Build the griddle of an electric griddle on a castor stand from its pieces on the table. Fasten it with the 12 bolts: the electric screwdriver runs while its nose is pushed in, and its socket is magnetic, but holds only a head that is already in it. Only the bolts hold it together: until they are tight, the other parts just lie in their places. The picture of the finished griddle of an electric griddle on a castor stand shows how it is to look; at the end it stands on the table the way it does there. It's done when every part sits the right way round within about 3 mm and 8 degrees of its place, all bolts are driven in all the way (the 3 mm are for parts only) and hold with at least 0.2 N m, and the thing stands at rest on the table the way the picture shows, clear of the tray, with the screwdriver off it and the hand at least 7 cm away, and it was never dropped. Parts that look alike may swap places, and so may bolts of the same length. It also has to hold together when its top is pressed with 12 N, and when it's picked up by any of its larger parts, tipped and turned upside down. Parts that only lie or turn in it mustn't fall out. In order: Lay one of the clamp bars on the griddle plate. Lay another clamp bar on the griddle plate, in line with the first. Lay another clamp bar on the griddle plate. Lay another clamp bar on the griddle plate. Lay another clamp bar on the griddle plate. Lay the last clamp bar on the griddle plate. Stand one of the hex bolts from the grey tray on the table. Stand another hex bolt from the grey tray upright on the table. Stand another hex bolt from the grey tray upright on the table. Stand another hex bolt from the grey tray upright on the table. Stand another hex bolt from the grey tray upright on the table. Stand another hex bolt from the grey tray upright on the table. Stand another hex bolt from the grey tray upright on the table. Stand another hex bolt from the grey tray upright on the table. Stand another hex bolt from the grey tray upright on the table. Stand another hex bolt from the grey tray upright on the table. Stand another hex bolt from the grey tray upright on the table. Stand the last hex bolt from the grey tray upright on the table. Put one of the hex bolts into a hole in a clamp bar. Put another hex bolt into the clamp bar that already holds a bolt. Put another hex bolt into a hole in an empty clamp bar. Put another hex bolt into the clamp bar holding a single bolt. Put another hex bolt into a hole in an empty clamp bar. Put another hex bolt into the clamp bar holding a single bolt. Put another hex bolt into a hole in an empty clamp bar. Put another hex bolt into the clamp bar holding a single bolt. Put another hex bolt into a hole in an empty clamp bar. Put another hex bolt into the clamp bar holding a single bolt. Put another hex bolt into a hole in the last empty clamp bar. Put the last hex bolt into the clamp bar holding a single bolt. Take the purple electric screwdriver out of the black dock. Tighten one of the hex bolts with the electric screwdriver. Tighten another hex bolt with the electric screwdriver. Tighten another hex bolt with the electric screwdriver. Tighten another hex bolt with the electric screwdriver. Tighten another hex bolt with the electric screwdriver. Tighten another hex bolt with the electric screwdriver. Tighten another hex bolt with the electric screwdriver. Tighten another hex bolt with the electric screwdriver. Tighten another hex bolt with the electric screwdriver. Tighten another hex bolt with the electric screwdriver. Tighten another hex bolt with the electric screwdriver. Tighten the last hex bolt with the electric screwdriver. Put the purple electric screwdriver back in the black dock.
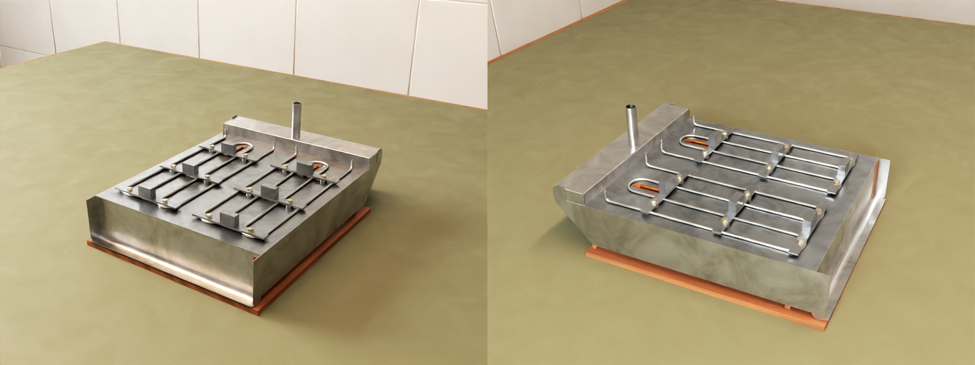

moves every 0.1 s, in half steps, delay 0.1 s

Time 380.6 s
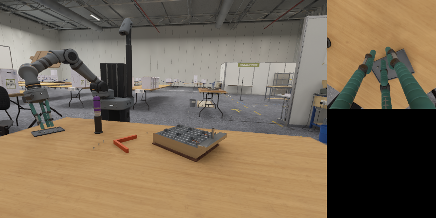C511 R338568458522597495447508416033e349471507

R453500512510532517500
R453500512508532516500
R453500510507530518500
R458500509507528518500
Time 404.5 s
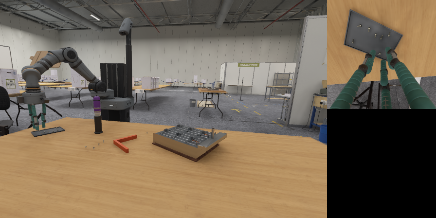C511 R320574468500600500541500409033e347469510

hold
hold
hold
hold
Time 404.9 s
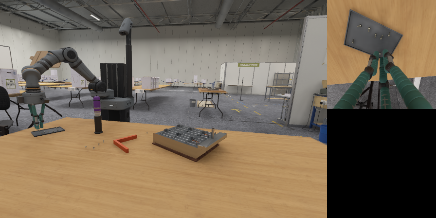C511 R320574468500600500541500409013e347469510

hold
R500504500498502499500
R498510499498504499500
R498514499501504498500
R500514497501504498500
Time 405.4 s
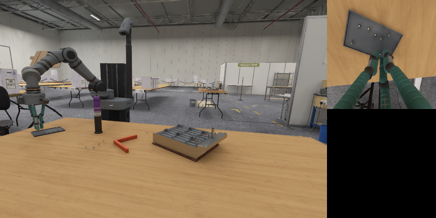C511 R320576467501600500539500408013e346470509

R501514498
R502512501
R502510501
R500508500
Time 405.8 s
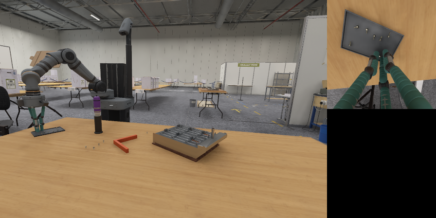C511 R320578467502600500538500408013e345471508

R498506499
hold
R500500500
hold
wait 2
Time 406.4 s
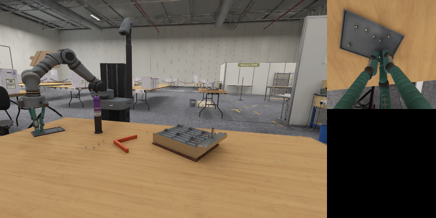C511 R320579467501600500538500408013e345471508

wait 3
R500500500498500499495
hold
hold
R500500500500500500504
hold
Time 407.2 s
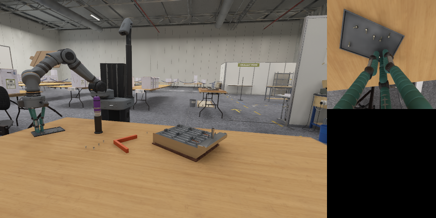C511 R320579467502600499538499408013e345471508

R500500500500500500490
R500500500500500500496
hold
hold
hold
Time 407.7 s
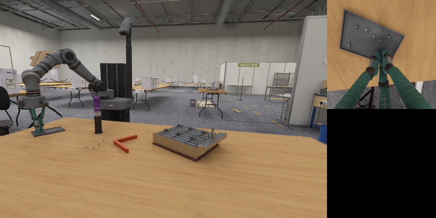C511 R320579467502600499538499408009e345471508

hold
hold
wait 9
R500494500
R500488500
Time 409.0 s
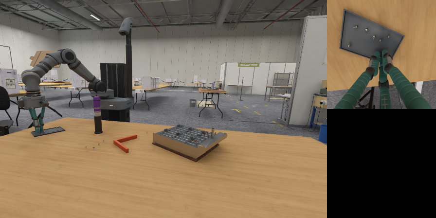C511 R320579467502600499538499408009e345471508

R498480499
R498474499
R503470500
R507470498500498497500
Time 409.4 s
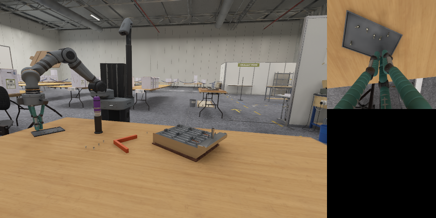C511 R320574467502600499539499408009e346468510

R518478493500496493500
R530488487498492489500
R544496481495486484500
R557500478494482478500
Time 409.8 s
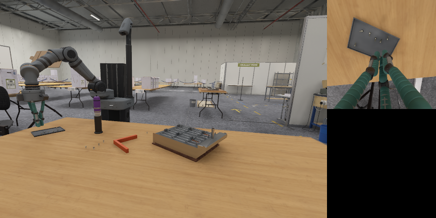C511 R325570465508600498543495410009e346468510

R565500474492480474500
R570500470489480472500
R573502472489480472500
R573502472487478470500
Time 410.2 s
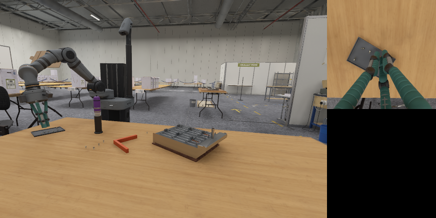C511 R339570459527596494554480418009e345470507

R573502470484478471500
R570500470484480471500
R573502472483482472500
R572502471483482472500
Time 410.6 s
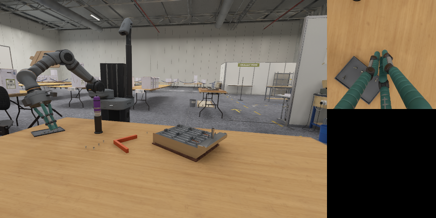C511 R355570453548587491560460431009e343474503

R574502471483482472500
R573502470480484473500
R573502472478484473500
R573502472478484473500
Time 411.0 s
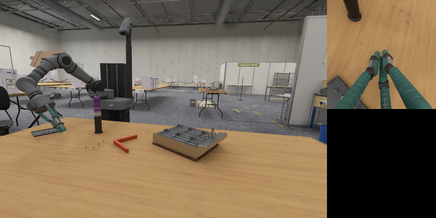C511 R371570446566574487558439446009e343481497

R573502470478486473500
R574502471478488473500
R573502472476488475500
R573502470476488475500
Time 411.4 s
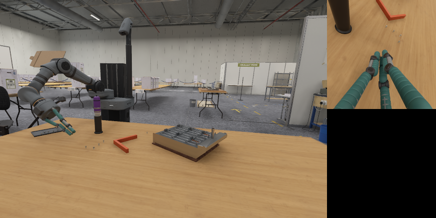C511 R387571440580557484549421463009e345490491

R573504470475490474500
R573504470474492475500
R566502472477494478500
R557502478480494480500
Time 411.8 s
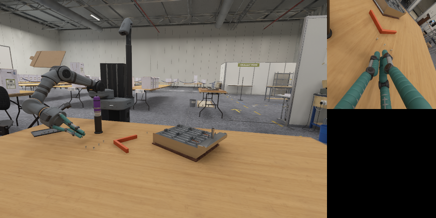C511 R401571434590540483537409481009e348499486

R542506484484496485500
R531508488488498489500
R518514493
R507522498
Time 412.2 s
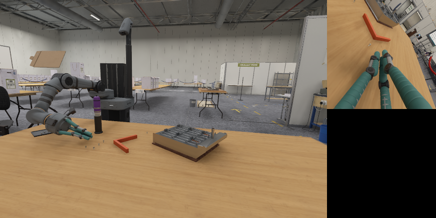C511 R411572430595527482527404494009e352510483

R501522498498502499500
R498518499
R498512499
R500508500
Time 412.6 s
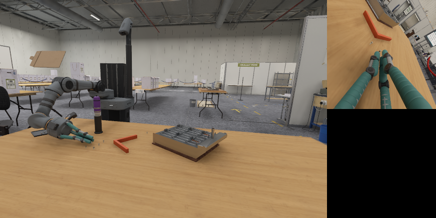C511 R412576429595526481525403495009e353514482

hold
hold
hold
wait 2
R500502500
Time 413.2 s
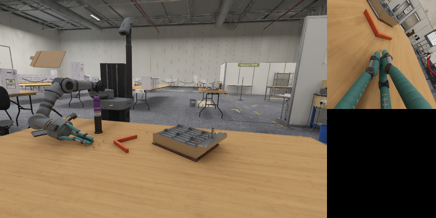C511 R412577429595526481525403495009e353515482

R500504500
hold
R500502500
R500502500
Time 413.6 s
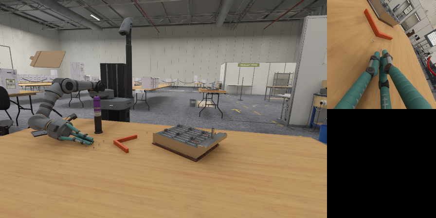C511 R412578429595526481525403495009e353515482

R500504500
hold
R500500500
hold
hold
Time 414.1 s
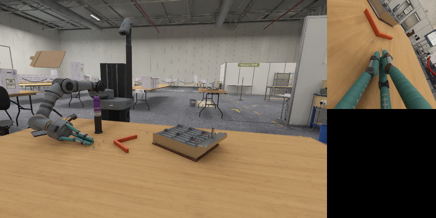C511 R412578429595526481525403495009e353516482

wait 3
R500500500500500500505
hold
hold
R497500500
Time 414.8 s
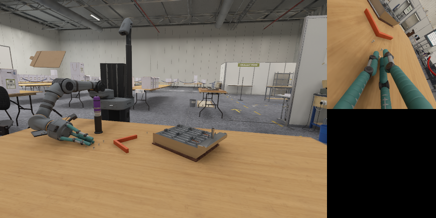C511 R412578429595526481525403495014e353516482

R494498501
R489494502
R485490504500500500520
R483486502
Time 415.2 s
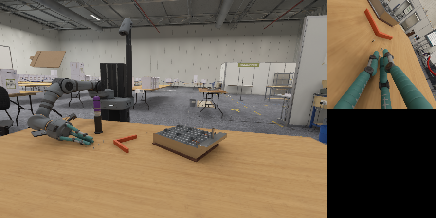C511 R411577430595526481525403495014e351514482

R486482502
R492484501
R496488502
hold
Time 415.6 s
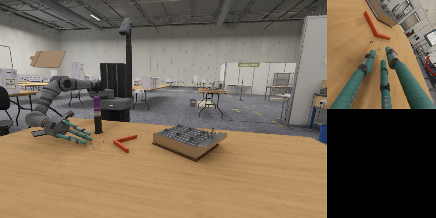C511 R408574430595526481525403495034e350512483

hold
R500500500
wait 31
R500498500
R500492500
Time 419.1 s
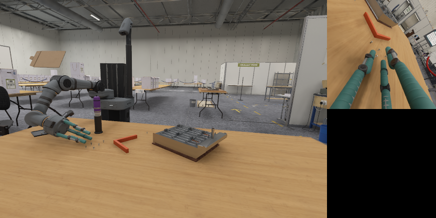C511 R408573430595526481525403495034e350511483

R499484502502500501500
R495482504503500502500
R490486507506502505500
R479490512513504510500
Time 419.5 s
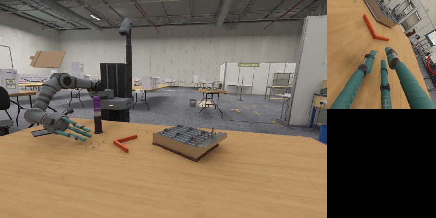C511 R407570431594528481527404493034e350508484

R471496518518504513500
R462498524522506517500
R454498528527508520500
R452498531529510522500
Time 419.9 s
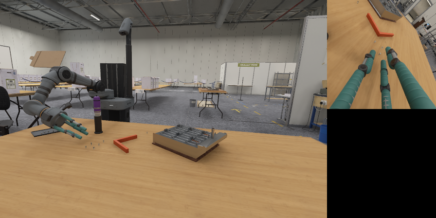C511 R398569436589543482538411474034e347495488

R452498531529512522500
R452498531528514523500
R452498531528514523500
R453498530526514522500
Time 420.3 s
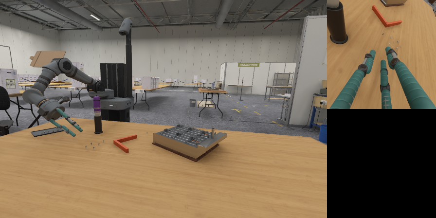C511 R389569442579558483546424455034e347486493

R452498531525516524500
R452498531525516524500
R452498531525518524500
R450500530522520524500
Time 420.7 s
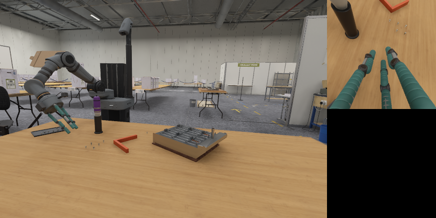C511 R378568449566574486551443436034e348477499

R453500530521520526500
R454500531521520526500
R454500531519522524500
R453498530519522524500
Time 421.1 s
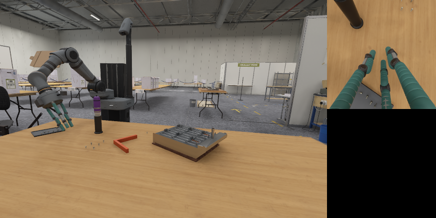C511 R367568457547588490546465418034e352468507

R452498531518522526500
R454500531516524525500
R454500531514526525500
R453500530514524525500
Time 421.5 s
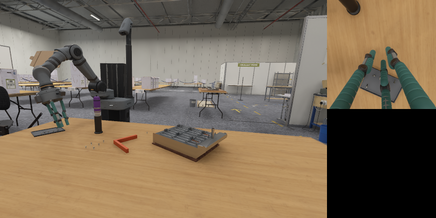C511 R356568464529596493534483407034e355463512

R454500531512524527500
R456502529511526526500
R458500526509524524500
R463500522507518520500
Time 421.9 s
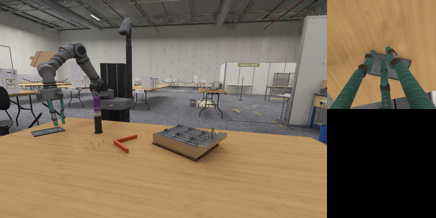C511 R346568470510599497518496402034e360460516

R474502518505514516500
R483512512504510511500
R492520507502506507500
R496524502
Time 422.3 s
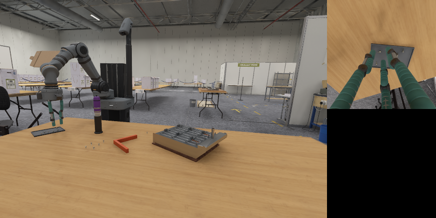C511 R342570473501600500510499400034e361461516

R498520499
R500514500
R500508500
hold
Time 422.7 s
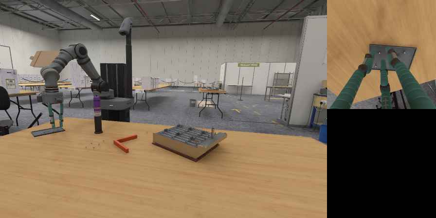C511 R341574473500600500510500400034e361462514

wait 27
R500500500500500500479
hold
hold
hold
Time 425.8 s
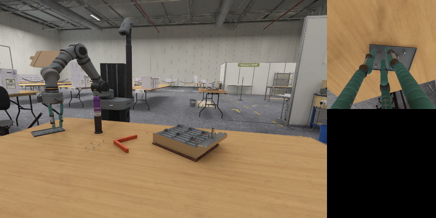C511 R341574473500600500510500400022e361462514

hold
hold
hold
R502504501
R502508504497500500500
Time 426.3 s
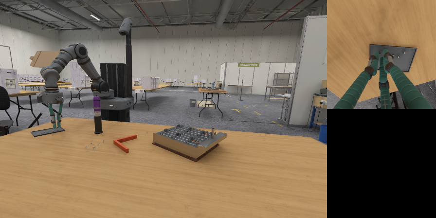C511 R342574473500600500510500400013e361462514

R502512507
R502512507497500500500
R502514504
R500514503
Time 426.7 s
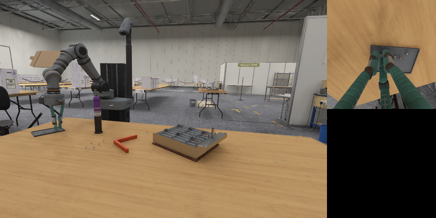C511 R342577474500600498510498400013e361462514

R500512500
R500508500500502500500
R500506497500510500500
R498502493500522500500
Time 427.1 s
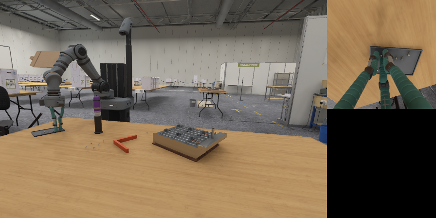C511 R342579474500600498506498400013e360463513

R496500492500526500500
R498500496500524500500
R500500497500516500500
hold
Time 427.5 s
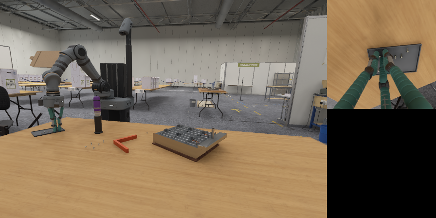C511 R342579473500600498489498401013e361464512

hold
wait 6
R500500500500500500495
hold
hold
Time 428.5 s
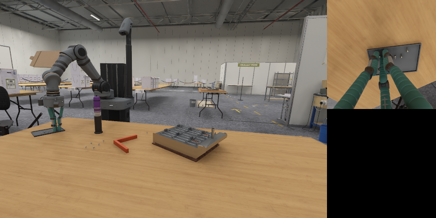C511 R342579473500600498489498401010e361464512

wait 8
R500498500
R500492500
R500486500
R500478500
